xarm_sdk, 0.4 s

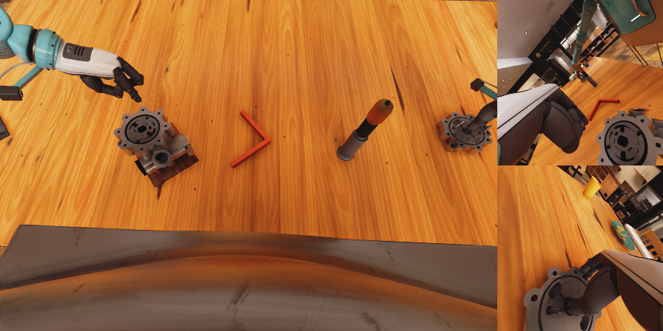R 523 -619 19, -10 7 -99, 58 -80 -12, 45, tips 15 16 124, 21 74 125, 4 78 126. L 445 256 193, 4 -32 -95, -10 94 -32, 0, tips 21 -44 80, 17 -47 124, 6 -44 74. Base. Head 3 66. Camera 121 3 595, 40 2 -92, 4 -100 0
right.set_servo_cartesian([523.2, -619.4, 18.9, -173.3, 2.5, 36.2])
right.set_gripper_position(402)
right.move_thumb(15.4, 15.6, 124.2)
right.move_index(21.0, 73.6, 125.4)
right.move_middle(4.3, 78.2, 125.7)
left.set_servo_cartesian([445.2, 256.2, 192.9, -161.2, 0.4, -174.0])
left.set_gripper_position(0)
left.move_thumb(20.5, -44.2, 80.1)
left.move_index(17.2, -47.4, 124.4)
left.move_middle(6.3, -43.7, 74.1)
base.move(0.0, 0.0, 0.0)
head.move(2.5, 66.4)

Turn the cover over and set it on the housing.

right.set_servo_cartesian([522.8, -618.9, 30.1, -173.4, 2.6, 36.3])
right.set_gripper_position(242)
right.move_thumb(16.6, 45.6, 117.3)
right.move_index(21.0, 56.2, 121.0)
right.move_middle(4.6, 64.7, 122.5)
left.set_servo_cartesian([445.2, 256.2, 193.0, -161.2, 0.4, -174.0])
left.move_thumb(20.5, -44.3, 80.2)
left.move_index(17.2, -47.0, 124.4)
left.move_middle(6.3, -43.2, 74.0)
